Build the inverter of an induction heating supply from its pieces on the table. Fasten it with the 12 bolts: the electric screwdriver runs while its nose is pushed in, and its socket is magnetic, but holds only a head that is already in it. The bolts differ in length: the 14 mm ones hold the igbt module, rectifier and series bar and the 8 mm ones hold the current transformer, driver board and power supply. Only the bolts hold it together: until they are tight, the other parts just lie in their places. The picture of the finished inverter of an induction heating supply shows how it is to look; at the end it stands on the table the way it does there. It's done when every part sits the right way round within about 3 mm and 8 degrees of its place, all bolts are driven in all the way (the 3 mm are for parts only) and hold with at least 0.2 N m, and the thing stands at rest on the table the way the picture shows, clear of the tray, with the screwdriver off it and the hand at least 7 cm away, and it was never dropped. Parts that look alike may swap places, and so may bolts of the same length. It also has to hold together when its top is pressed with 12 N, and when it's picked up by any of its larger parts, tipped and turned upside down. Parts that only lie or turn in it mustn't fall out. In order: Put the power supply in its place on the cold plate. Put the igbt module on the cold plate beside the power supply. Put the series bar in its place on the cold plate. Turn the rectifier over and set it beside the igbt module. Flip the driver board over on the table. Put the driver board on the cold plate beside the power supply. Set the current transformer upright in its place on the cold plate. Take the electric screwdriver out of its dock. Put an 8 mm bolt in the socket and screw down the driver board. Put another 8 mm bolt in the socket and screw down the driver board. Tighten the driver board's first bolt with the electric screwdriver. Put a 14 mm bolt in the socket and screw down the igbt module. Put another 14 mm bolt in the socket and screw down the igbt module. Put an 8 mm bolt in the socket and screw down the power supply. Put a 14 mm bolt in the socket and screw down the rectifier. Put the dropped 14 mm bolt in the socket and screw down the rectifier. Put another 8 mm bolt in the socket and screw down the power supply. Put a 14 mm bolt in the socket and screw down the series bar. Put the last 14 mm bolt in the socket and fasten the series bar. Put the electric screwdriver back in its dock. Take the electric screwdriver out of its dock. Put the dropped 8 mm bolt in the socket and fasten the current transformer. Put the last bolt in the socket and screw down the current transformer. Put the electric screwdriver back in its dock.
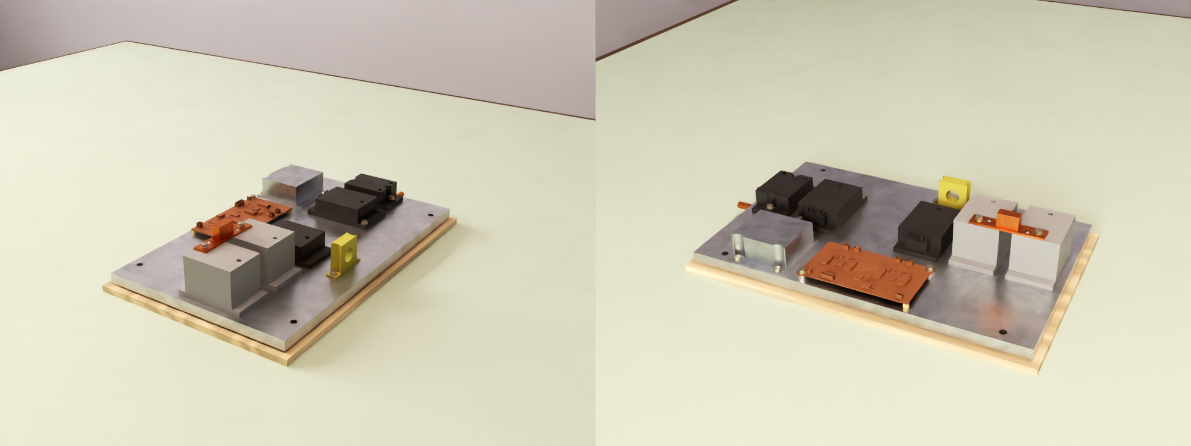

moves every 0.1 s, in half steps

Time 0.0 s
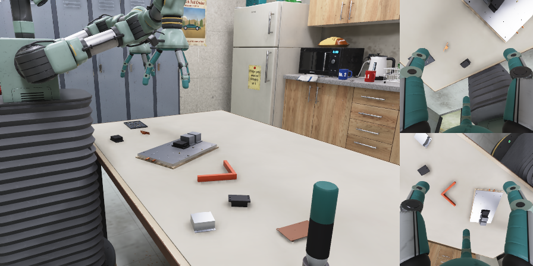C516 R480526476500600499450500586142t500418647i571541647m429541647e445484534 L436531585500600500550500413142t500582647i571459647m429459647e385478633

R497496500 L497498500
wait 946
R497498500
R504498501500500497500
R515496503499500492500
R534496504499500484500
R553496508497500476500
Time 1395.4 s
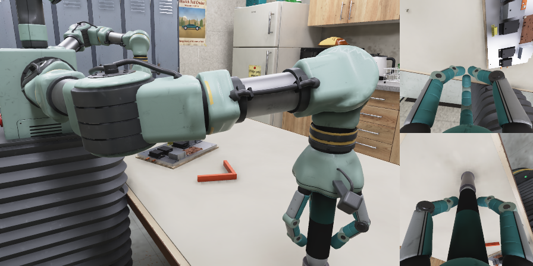C516 R547572350503600508419498559029t500474646i524518646m489504645e476520335 L439555568500600500595500469007t500512647i510494647m490494647e372489588

Rt500488501i511503501m482512501
Rt500493501i506501501m485510501
Rt500500501i500498501
R496498499i497497500
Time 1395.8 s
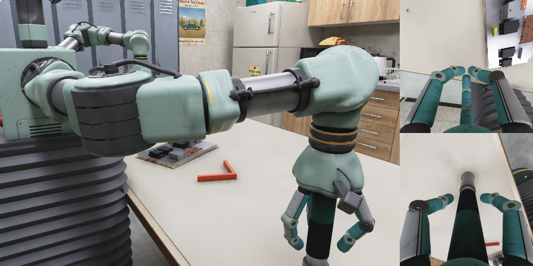C516 R547572350503600508420498559054t500464647i532519647m472516646e476520335 L439555567500600500595500469007t500512647i510494647m490494647e372489588

R496488499
R497476500m499501500
R497454500
R497432500
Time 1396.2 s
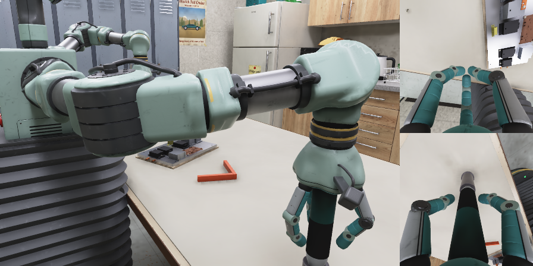C516 R547570350503600508419497559052t500466647i530517647m471516647e476520335 L439555567500600500595500469007t500512647i510494647m490494647e372489588

R496414499
R496406499
R497400500
R497400500
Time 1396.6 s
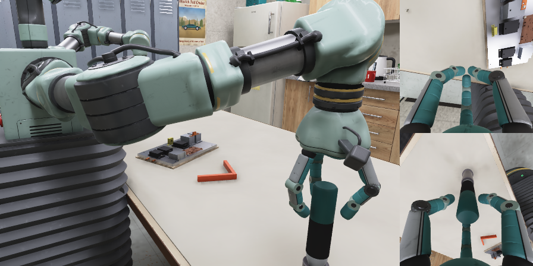C516 R547556350503600508420498559052t500466647i530517647m471517647e478516337 L439555567500600500595500469007t500512647i510494647m490494647e372489588

R498402503
R496412502
R496428502
R496446502
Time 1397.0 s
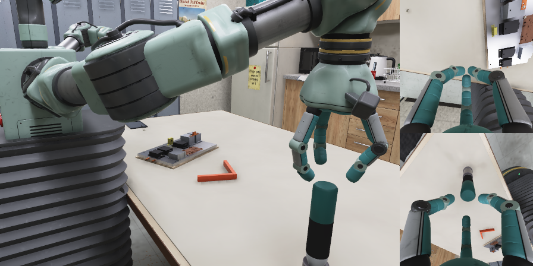C516 R547542350503600508419498559052t500466647i530517647m471517647e480509340 L439555567500600500595500469007t500512647i510494647m490494647e372489588

R497466500
hold
hold
hold
